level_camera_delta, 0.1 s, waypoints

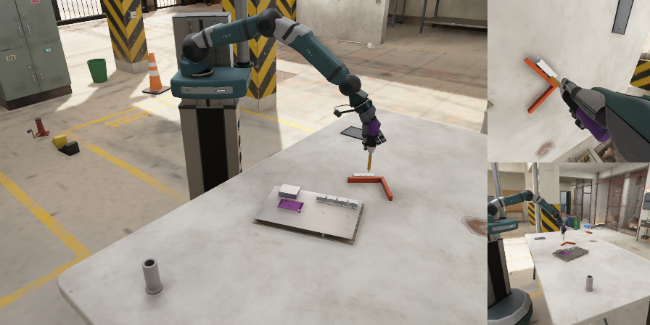R 454 647 1279, 32 51 -80, 48 65 60, 0, tips 72 92 78, 22 53 86, 5 43 73. Base. Camera 815, -2 48 88, 100 4 0

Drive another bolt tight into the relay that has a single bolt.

R487489486500499499500t492504501i500498496m500502495 B500500500
